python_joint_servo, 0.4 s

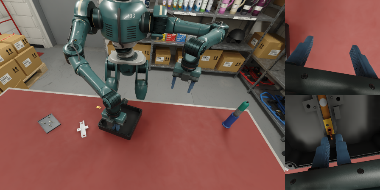R joints 76 -5 -102 46 -94 72 -111, 544 34 57, 4 0 -100, 26 96 1, 13. L joints 96 72 -91 111 -86 94 -156, 408 345 256, 0 0 -100, 27 96 0, 70. Torso joints 416. Base. Camera 899 171 677, -70 -2 -71, -8 100 5
right.servo_j([1.332, -0.091, -1.782, 0.799, -1.647, 1.252, -1.945])
right.gripper.move(0.013)
left.servo_j([1.680, 1.256, -1.589, 1.937, -1.509, 1.642, -2.728])
left.gripper.move(0.070)
torso.move(0.416)
base.move(0.000, 0.000, 0.000)

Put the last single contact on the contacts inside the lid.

right.servo_j([1.369, -0.069, -1.770, 0.853, -1.637, 1.282, -1.920])
